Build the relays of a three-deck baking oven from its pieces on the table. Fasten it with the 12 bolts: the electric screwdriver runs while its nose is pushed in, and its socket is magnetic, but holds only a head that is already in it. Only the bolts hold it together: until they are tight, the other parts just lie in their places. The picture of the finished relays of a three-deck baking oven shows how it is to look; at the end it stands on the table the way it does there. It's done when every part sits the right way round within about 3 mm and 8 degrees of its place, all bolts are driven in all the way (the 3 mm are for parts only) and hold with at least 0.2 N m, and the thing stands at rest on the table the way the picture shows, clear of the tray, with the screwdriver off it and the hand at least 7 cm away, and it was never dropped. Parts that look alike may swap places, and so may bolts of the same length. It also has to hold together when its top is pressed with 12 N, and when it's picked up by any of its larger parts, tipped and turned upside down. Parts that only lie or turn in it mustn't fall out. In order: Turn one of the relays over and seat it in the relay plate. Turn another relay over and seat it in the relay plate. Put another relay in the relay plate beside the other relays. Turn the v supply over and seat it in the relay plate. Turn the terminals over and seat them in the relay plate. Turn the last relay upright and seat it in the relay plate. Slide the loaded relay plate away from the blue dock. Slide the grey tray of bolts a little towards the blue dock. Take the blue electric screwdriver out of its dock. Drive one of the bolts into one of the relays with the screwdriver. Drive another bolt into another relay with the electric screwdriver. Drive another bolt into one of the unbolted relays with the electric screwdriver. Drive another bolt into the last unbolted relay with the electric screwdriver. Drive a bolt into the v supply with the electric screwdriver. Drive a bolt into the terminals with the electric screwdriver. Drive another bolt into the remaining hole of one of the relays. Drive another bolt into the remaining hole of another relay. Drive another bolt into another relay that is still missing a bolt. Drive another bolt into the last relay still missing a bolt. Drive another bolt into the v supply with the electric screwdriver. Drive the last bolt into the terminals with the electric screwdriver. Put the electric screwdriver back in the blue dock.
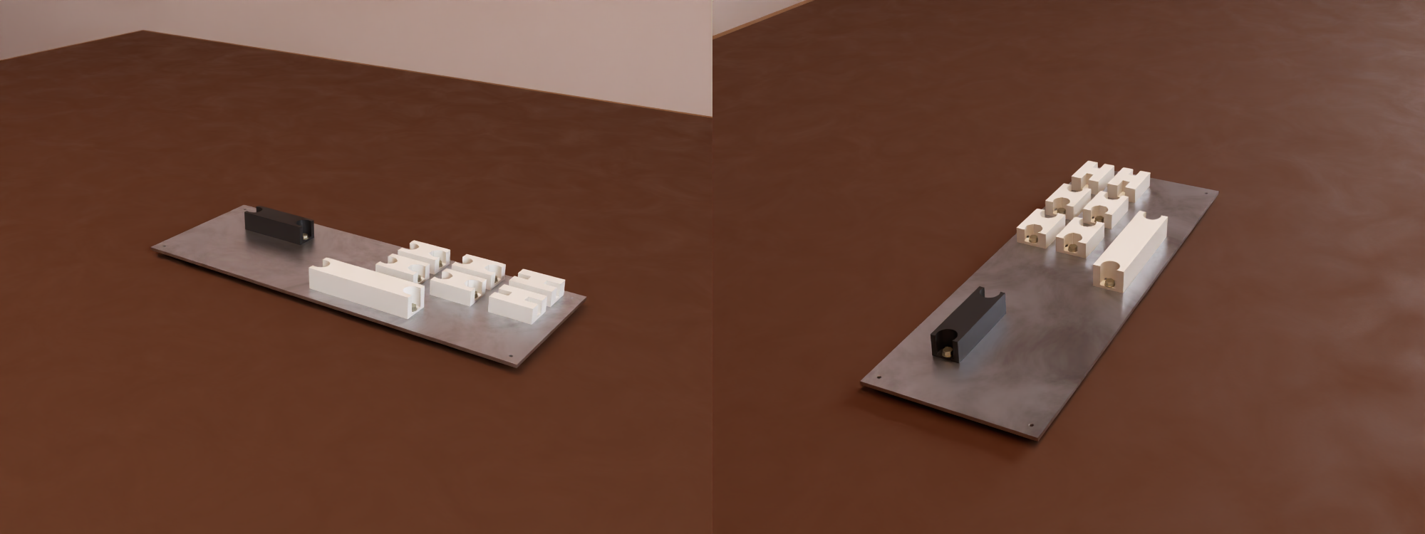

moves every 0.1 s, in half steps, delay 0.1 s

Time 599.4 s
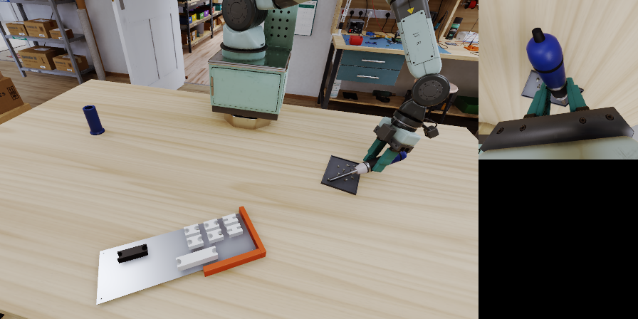C538 R599611388472596494521500402033e581495435

R489502497
R491502496
R493500498
R498500499
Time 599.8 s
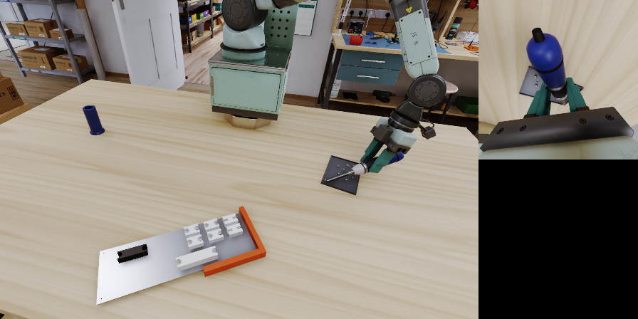C538 R596611387472596494521500402033e580494435

R499502496
R501502496
R503502489501506496500
R505500480501516496500
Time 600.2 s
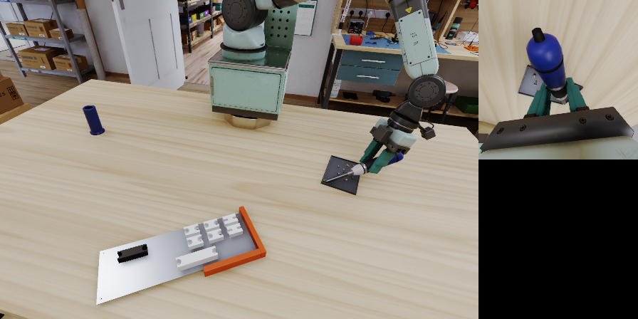C538 R596611387472596494520500402033e580494434

R503500474499522496500
R502500470499524496500
R502502470499524496500
R502502470499524496500
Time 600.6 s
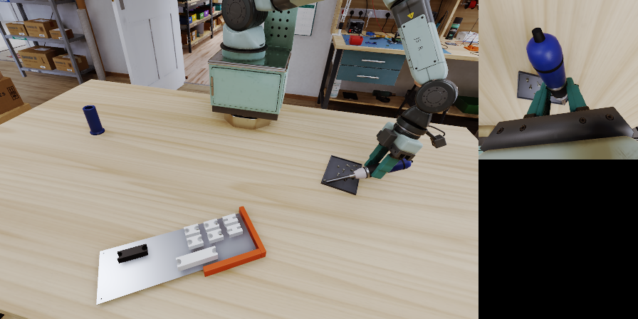C538 R596611381471596500502501400033e579498430

R501502473499520496500
R500502477499516496500
R500502485497508497500
hold
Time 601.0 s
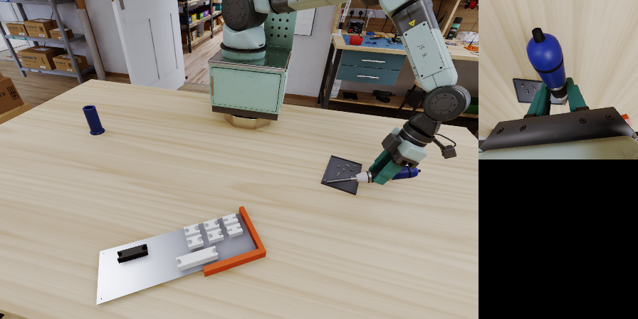C538 R597611376471596505487501401033e578503426

R499500498
R498500499
R496500499499498496500
hold
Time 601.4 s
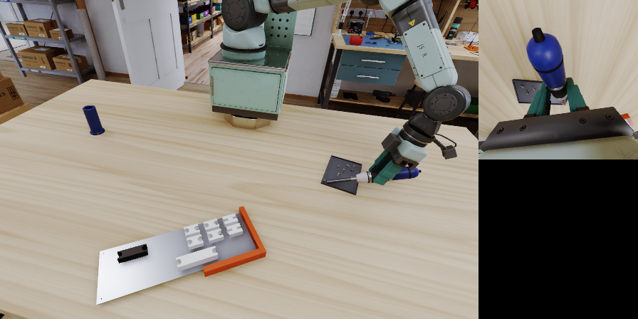C538 R596611376472596504486500401033e578503426

R496502499
R494502500
R494502500
R494502500
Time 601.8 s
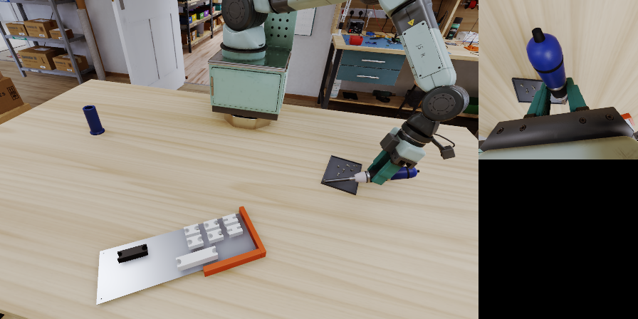C538 R595611377472596505486501401033e578502426

R494502500
hold
hold
hold
hold
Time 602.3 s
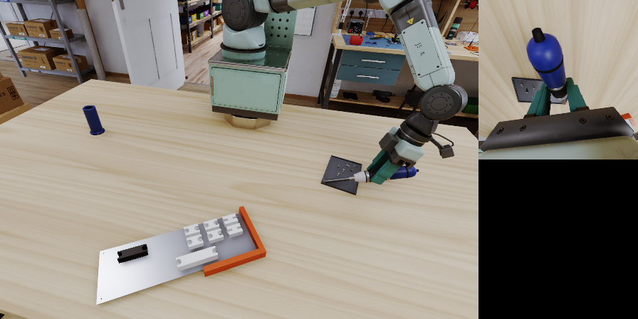C538 R595611377472596505486501401033e577501426

R493504498
R498500499
R507494496
R512482497
R512466497
R508464500
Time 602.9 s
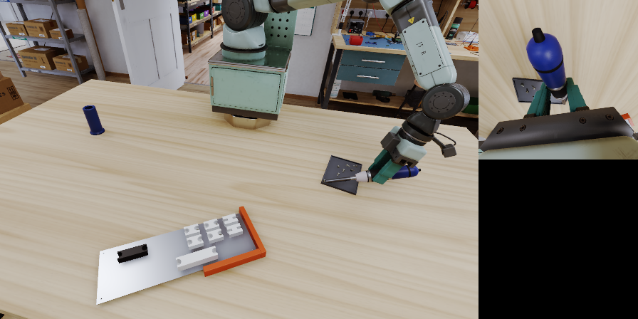C538 R596609376473596504487500401033e577501426

R502480499
R500494500
hold
hold
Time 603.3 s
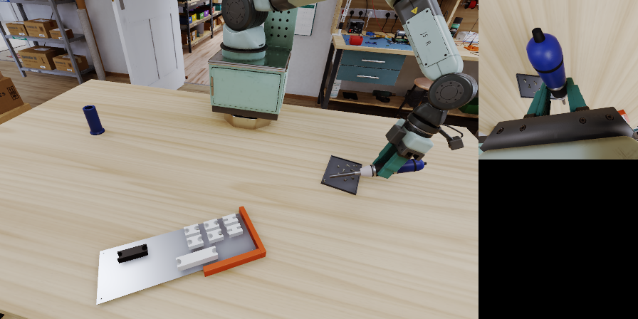C538 R597605376473596504487500401033e577498427

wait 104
R502496499502496499500
R503496497503488497500
R505494497505480497500
R503492497507472496500
R503492495509466495500
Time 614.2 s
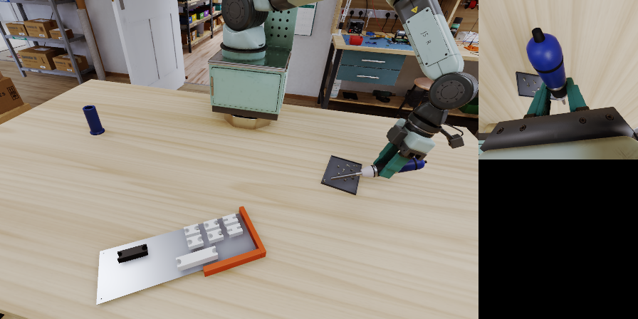C538 R598604376474596504496503400033e576497426

R502494493511464495500
R501494496512466497500
R501492496512466497500
R498490494510464497500
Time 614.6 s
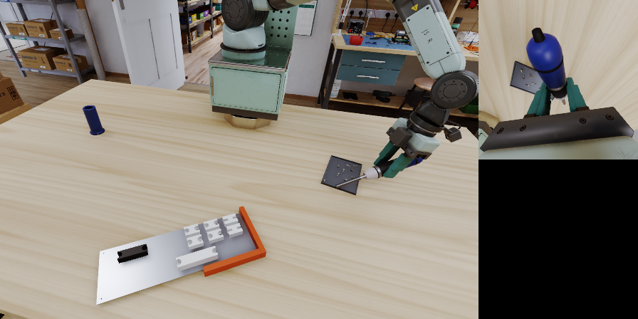C538 R598603375476597505522510403033e574496423

R498490494509466495500
R499492496511464495500
R499492496512466497500
R499490496510466497500
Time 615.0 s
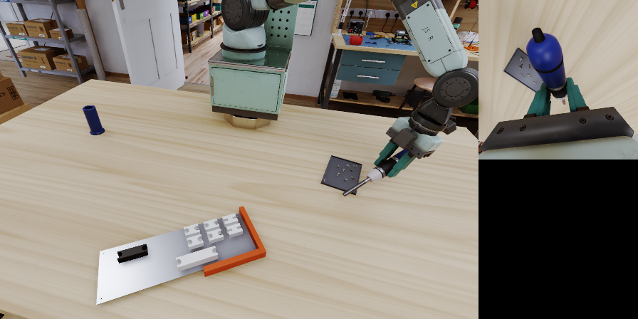C538 R598602374477597506548516414033e571495421

R499490496509464495500
R499490496509464495500
R499488496510466497500
R498488494510466497500
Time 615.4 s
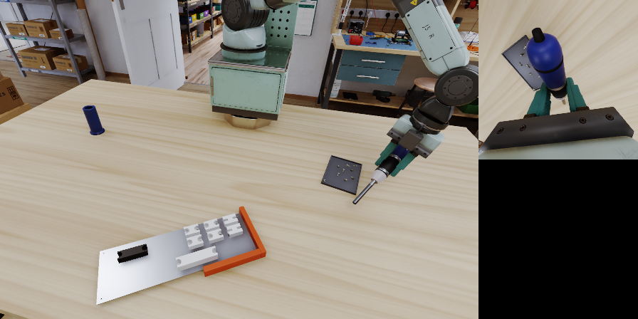C538 R598600373478597507570520431033e568494418

R498488494509464495500
R497488495509464495500
R497488497509466495500
R499488496509464495500
